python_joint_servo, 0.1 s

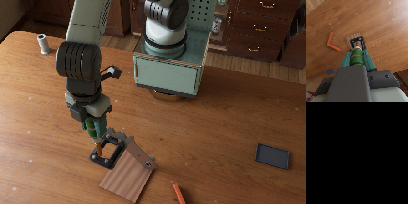R joints 27 31 29 88 -16 64 21, 513 -92 347, 1 0 -100, -27 -96 0, 38. Camera 923 170 1002, -62 -16 -77, -26 96 1
arm.servo_j([0.463, 0.543, 0.500, 1.539, -0.280, 1.117, 0.368])
arm.gripper.move(0.038)

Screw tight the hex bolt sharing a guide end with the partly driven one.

arm.servo_j([0.469, 0.547, 0.498, 1.530, -0.280, 1.122, 0.358])
arm.gripper.move(0.028)
